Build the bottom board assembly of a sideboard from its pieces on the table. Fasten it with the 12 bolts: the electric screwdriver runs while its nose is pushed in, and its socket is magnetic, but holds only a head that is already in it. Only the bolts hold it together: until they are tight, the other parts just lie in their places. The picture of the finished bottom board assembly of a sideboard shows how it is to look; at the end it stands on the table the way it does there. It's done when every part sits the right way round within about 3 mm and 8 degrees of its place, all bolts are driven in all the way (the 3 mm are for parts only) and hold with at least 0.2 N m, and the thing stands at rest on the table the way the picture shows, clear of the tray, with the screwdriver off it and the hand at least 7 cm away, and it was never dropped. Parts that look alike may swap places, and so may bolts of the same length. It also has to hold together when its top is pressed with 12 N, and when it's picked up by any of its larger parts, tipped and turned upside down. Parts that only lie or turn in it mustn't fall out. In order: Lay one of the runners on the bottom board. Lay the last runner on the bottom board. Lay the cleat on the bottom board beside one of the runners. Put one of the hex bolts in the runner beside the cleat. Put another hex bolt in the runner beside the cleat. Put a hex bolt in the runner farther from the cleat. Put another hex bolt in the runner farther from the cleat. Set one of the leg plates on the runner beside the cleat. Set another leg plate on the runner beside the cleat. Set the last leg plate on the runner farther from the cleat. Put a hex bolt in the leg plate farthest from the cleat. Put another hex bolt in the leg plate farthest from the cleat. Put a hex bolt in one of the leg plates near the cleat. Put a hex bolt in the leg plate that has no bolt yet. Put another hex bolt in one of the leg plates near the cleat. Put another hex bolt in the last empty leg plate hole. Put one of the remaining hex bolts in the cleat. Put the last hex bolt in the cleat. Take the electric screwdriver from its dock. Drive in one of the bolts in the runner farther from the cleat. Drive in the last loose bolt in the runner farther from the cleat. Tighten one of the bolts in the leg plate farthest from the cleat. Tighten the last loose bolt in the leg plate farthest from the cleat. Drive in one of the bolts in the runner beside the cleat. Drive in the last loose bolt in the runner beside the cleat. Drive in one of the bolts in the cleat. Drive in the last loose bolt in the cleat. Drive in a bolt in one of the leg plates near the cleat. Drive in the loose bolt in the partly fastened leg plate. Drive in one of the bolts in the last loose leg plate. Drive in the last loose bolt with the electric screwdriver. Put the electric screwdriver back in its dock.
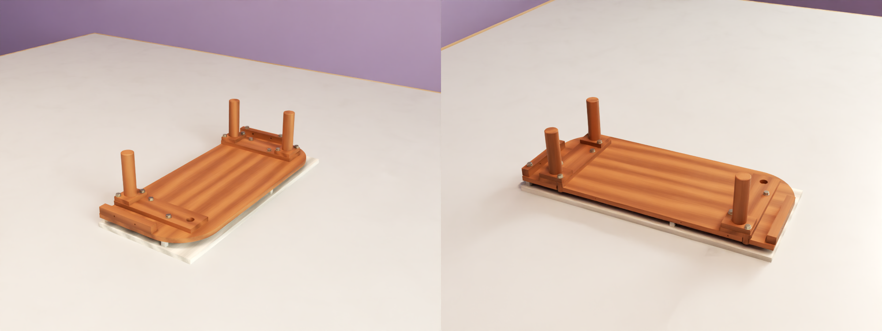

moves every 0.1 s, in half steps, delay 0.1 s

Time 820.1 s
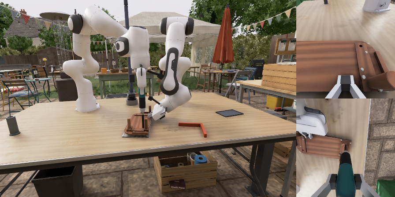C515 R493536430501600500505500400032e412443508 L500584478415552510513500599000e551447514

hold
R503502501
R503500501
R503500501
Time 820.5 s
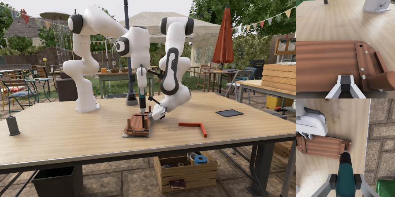C515 R493536430501600500505500400032e412444508 L500584478415552510513500599000e551447514

R503500501
R504500500
hold
R503500501
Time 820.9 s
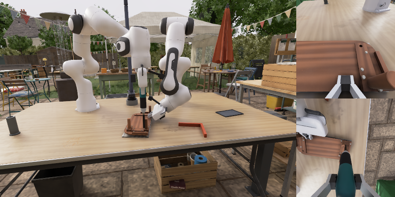C515 R494536430501600500505500400032e413444508 L500584478415552510513500599000e551447514

hold
R500502500
hold
R497504499
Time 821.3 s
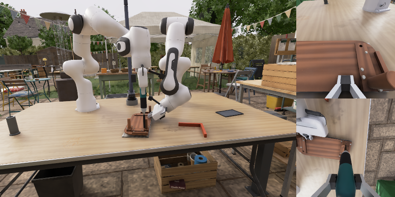C515 R494536430501600500505500400032e413444508 L500584478415552510513500599000e551447514

hold
hold
hold
hold
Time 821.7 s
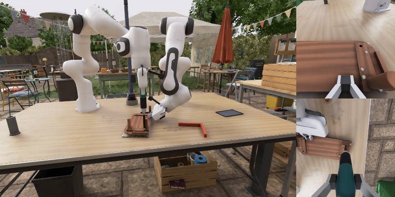C515 R494537430502600500505500400032e413444508 L500584478415552510513500599000e551447514

hold
hold
hold
hold
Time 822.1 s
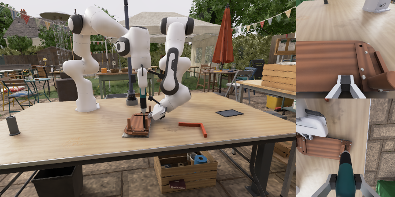C515 R494537430502600500505500400032e413444508 L500584478415552510513500599000e551447514

hold
hold
hold
hold
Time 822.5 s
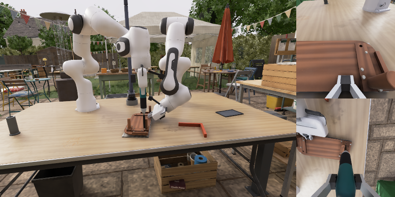C515 R494537430502600500505500400032e413444508 L500584478415552510513500599000e551447514

R500502500
R500500500
hold
R502498499500504500500
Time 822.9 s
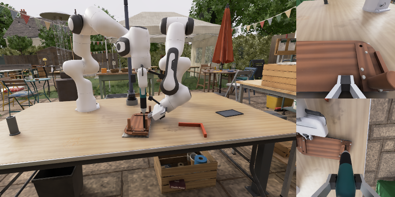C515 R494537430502600500505500400032e413444508 L500584478415552510513500599000e551447514

R502498499500512500500
R502496499500526500500
R500496500500534500500
R500498500500536500500
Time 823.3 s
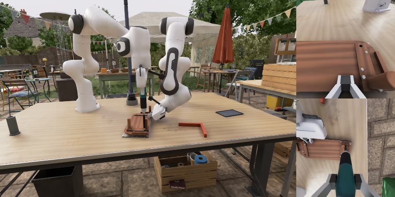C515 R494537430501600500492500400032e413444508 L500584478415552510513500599000e551447514

R500498500500532500500
R500498500500522500500
R500498500500512500500
R500500500
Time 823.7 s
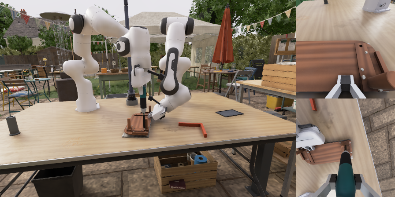C515 R494537430501600500472500404032e413444509 L500584478415552510513500599000e551447514

R500500500
hold
R500502500
hold
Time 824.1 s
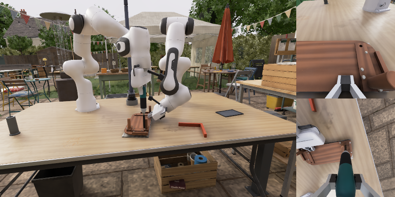C515 R494537430501600500471500404032e414444509 L500584478415552510513500599000e551447514

hold
hold
hold
hold
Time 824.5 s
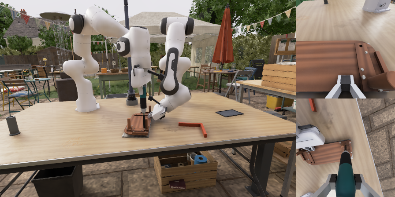C515 R494537430501600500471500404032e414444509 L500584478415552510513500599000e551447514

hold
hold
hold
hold
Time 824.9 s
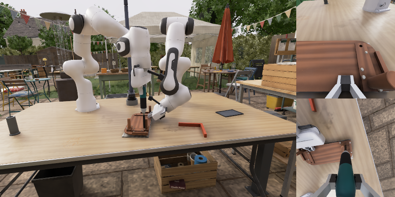C515 R494537430502600500471500404032e414444509 L500584478415552510513500599000e551447514

hold
hold
hold
R502500499
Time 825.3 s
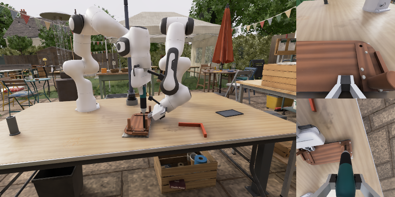C515 R494537430502600500471500404032e413444509 L500584478415552510513500599000e551447514

hold
R500498500498498501500
R500498500498492501500
R500496500500482500500
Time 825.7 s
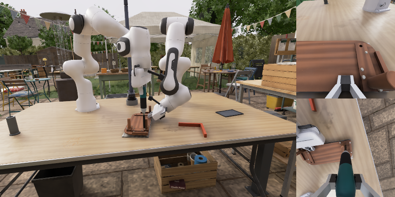C515 R494537430501600500472500404032e414444509 L500584478415552510513500599000e551447514

R500496500500470500500
R500496500499464498500
R502498499500464500500
R499498498500464500500
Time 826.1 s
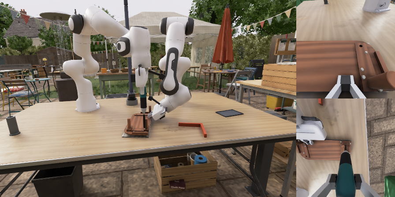C515 R494536430501600500494500400032e413444509 L500584478415552510513500599000e551447514

R500498500500464500500
R500498500500464500500
R500498500500464500500
R500498500500466500500
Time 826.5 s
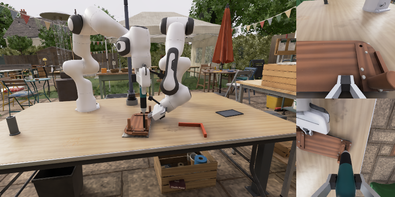C515 R494536430501600500521500402032e412444508 L500584478415552510513500599000e551447514

R500498500500470500500
R500500500502480499500
R500502500
R499502498500498500500
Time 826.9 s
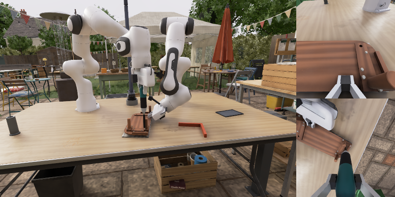C515 R494536430501600501539500408032e412444507 L500584478415552510513500599000e551447514

R500502500
hold
hold
hold
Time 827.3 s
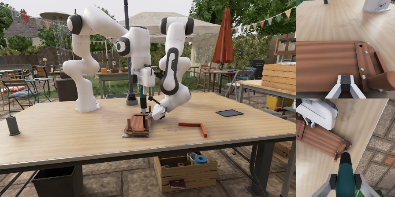C515 R494537430501600501539500408032e412444507 L500584478415552510513500599000e551447514

hold
hold
hold
hold
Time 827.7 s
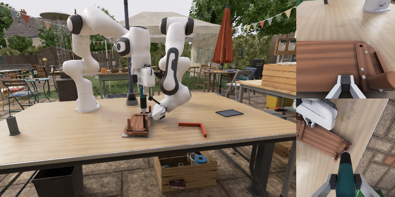C515 R494537430501600501539500408032e412444507 L500584478415552510513500599000e551447514

hold
hold
hold
hold
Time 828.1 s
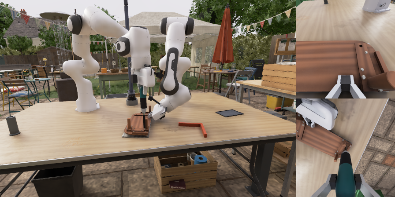C515 R494537430501600501539500408032e412444507 L500584478415552510513500599000e551447514

hold
hold
hold
R500500500
